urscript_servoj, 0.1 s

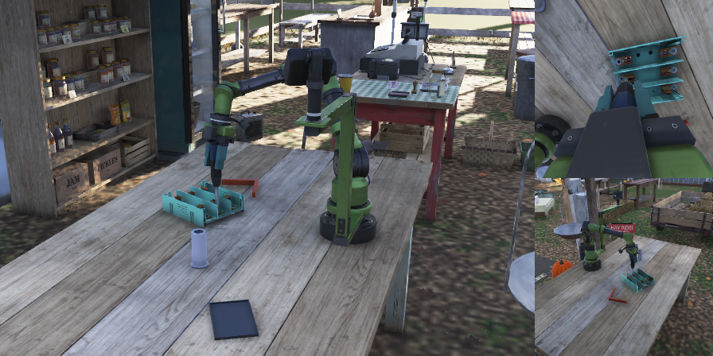R joints 58 39 79 101 -52 75 -61, 421 29 178, 9 22 -97, 92 -40 -1, 37. Camera -346 1702 771, 32 -89 -33, -94 -34 1
servoj([1.0202, 0.6834, 1.3767, 1.7656, -0.8993, 1.3014, -1.0642])
rq_move(153)

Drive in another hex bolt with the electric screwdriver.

servoj([1.0195, 0.6853, 1.3728, 1.7766, -0.9027, 1.2840, -1.0532])
rq_move(180)
